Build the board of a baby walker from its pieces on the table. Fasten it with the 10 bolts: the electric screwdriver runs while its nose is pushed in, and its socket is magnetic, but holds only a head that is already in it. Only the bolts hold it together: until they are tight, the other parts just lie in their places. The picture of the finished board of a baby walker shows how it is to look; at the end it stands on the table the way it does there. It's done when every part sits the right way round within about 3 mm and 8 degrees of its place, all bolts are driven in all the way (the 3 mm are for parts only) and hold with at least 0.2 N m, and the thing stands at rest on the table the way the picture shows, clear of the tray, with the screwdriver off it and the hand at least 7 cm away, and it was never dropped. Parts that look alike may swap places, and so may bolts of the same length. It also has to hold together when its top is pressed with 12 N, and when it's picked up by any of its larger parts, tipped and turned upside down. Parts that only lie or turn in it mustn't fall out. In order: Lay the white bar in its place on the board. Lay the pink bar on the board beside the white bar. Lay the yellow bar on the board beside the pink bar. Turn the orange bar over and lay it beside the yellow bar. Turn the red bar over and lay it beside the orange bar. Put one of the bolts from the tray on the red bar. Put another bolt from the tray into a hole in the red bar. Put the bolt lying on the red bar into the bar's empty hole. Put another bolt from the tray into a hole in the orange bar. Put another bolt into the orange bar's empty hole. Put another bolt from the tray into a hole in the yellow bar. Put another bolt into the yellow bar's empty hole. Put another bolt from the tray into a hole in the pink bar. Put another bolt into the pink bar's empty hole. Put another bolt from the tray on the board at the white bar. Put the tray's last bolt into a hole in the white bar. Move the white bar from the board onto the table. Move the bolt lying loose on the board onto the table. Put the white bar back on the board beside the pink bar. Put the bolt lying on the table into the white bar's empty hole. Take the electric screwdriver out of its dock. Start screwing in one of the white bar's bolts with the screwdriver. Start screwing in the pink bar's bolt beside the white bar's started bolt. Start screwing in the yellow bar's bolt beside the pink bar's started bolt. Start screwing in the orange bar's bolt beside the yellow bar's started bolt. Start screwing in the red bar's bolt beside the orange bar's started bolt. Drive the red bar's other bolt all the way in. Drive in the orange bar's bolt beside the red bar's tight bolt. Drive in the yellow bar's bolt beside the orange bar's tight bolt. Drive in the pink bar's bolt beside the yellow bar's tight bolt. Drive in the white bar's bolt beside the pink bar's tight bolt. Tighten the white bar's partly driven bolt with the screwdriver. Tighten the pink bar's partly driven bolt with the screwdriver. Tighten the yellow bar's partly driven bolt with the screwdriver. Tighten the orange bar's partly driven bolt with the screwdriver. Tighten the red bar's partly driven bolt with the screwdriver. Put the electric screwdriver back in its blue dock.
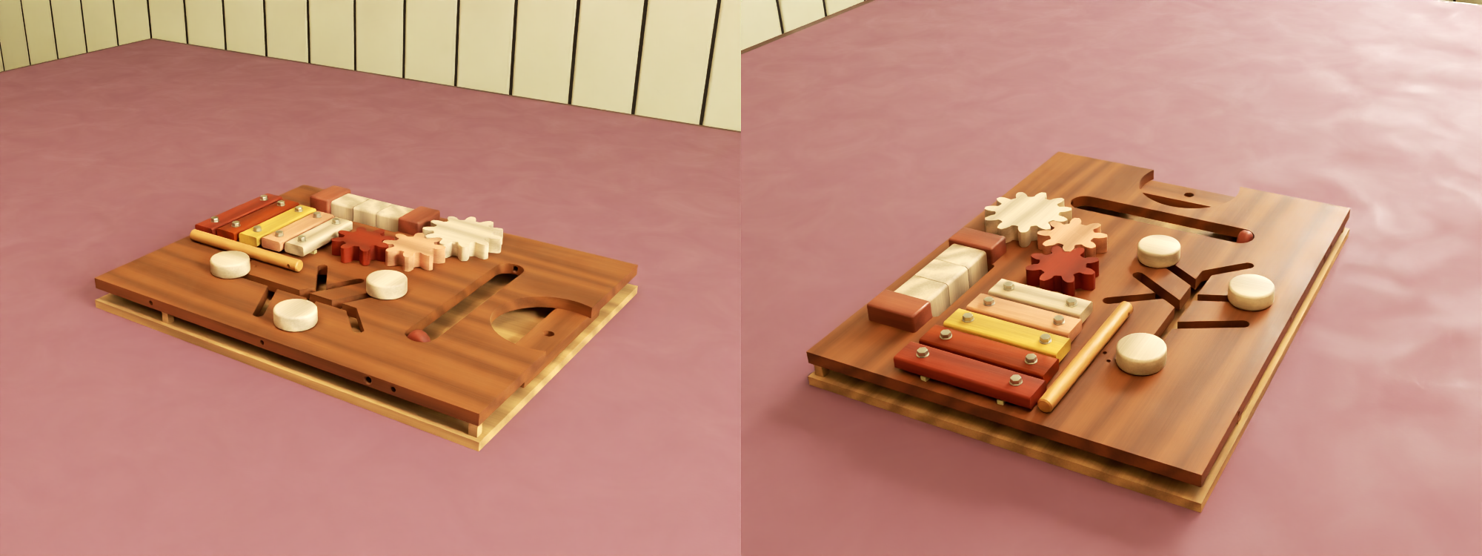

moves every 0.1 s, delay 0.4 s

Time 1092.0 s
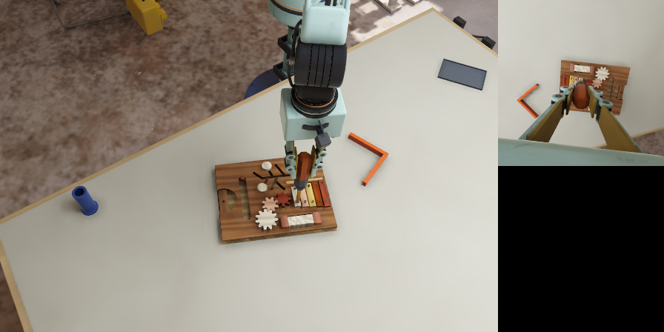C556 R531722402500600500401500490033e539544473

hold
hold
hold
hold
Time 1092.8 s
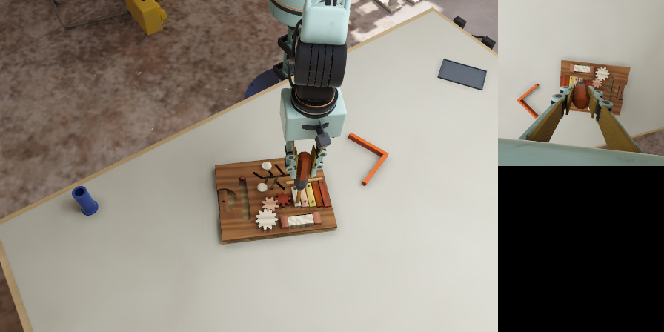C556 R531722402500600500401500490033e539544473

hold
hold
hold
hold
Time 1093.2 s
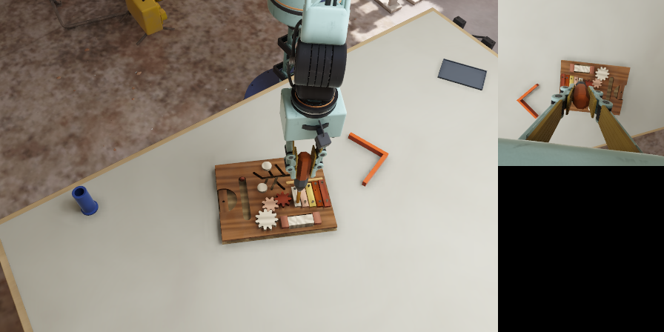C556 R531722402500600500401500490033e539544473

hold
hold
hold
hold
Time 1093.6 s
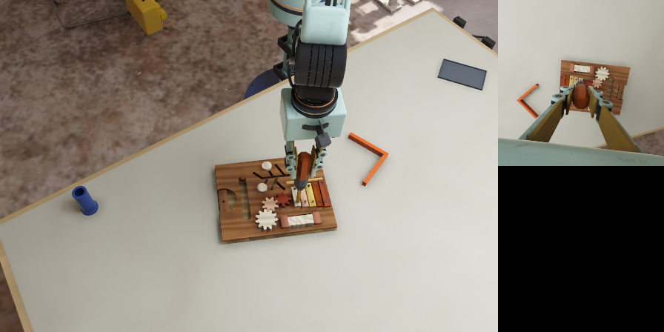C556 R531722402500600500401500490033e539544473

hold
hold
hold
hold
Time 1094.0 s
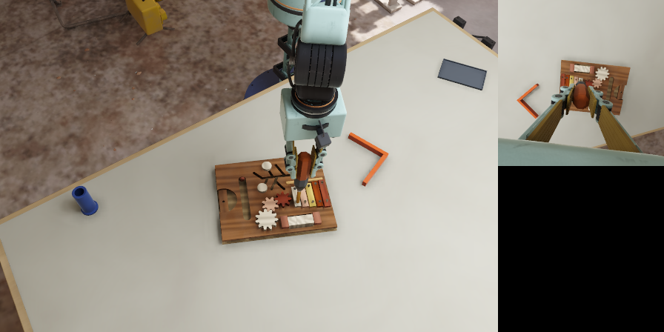C556 R531722402500600500401500490033e539544473

hold
hold
hold
hold
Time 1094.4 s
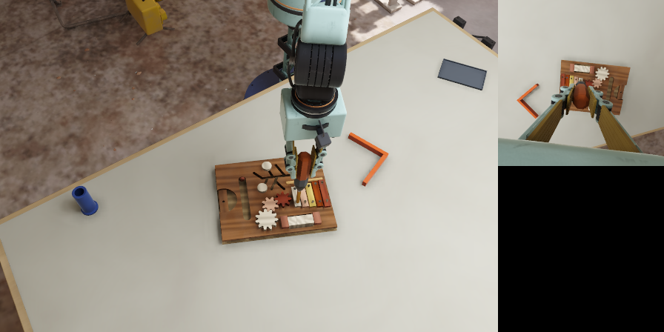C556 R531722402500600500401500490033e539544473

hold
hold
hold
hold
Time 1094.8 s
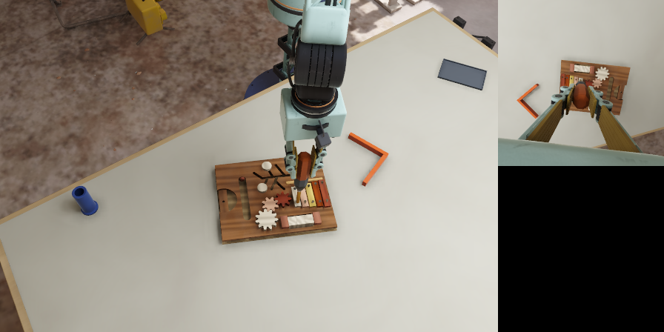C556 R531722402500600500401500490033e539544473

hold
hold
hold
hold
